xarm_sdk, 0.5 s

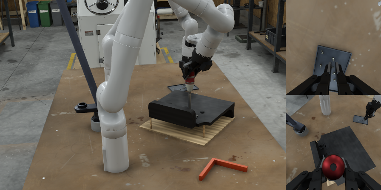R 380 -104 267, -28 50 -82, 88 47 -1, 37. L 465 403 43, 0 0 -100, 44 -90 0, 10. Camera 100 -1606 814, 5 92 -38, 100 -7 -4
right.set_servo_cartesian([380.0, -103.6, 266.5, -179.5, -35.1, 117.9])
right.set_gripper_position(370)
left.set_servo_cartesian([464.7, 403.1, 43.2, -179.8, 0.1, 26.1])
left.set_gripper_position(100)

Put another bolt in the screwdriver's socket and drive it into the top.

right.set_servo_cartesian([379.9, -103.4, 262.7, -179.6, -35.1, 117.9])
right.set_gripper_position(274)
